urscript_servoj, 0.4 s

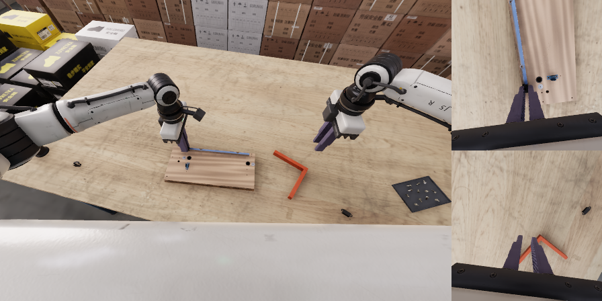R joints 67 56 -77 99 -104 86 -43, 461 -300 108, 0 0 -100, -100 9 0, 22. L joints 64 32 -82 86 69 -82 139, 485 156 41, 0 0 -100, -100 10 0, 9. Torso joints 398. Base. Camera 138 1 591, 52 1 -86, 1 -100 0
servoj([1.1682, 0.9771, -1.3418, 1.7317, -1.8066, 1.4974, -0.7442]) # right
rq_move(212) # right
servoj([1.1240, 0.5560, -1.4398, 1.5095, 1.2025, -1.4351, 2.4262]) # left
rq_move(237) # left
set_torso([0.398])
set_base([0.000, 0.000, 0.0000])

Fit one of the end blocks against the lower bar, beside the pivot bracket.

servoj([1.1686, 0.9760, -1.3419, 1.7300, -1.8057, 1.4987, -0.7448]) # right
servoj([1.1226, 0.5529, -1.4404, 1.5073, 1.2005, -1.4339, 2.4281]) # left
rq_move(210) # left
